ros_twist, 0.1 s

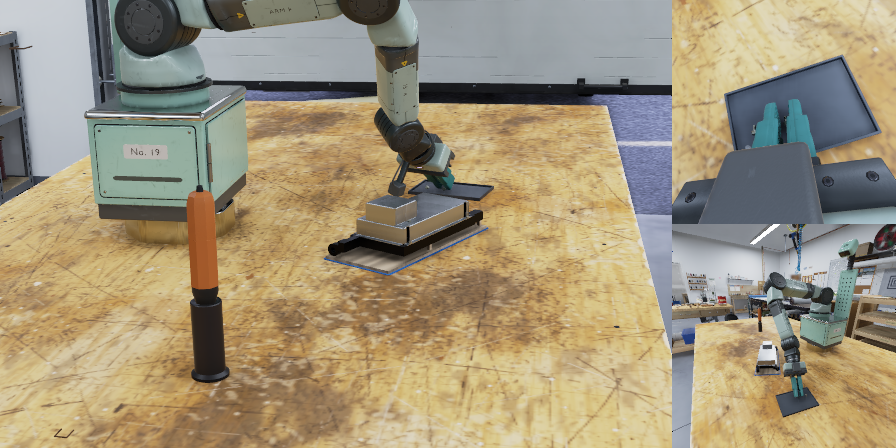R 449 291 25, 30 71 -64, 92 -39 0, 11. Camera 637 -1728 570, -19 94 -30, 98 19 -2

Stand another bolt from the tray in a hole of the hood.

twist: {linear: {x: 0.000, y: 0.000, z: 0.000}, angular: {x: 0.00, y: 0.00, z: 0.00}}
gripper: {position: 0.011}
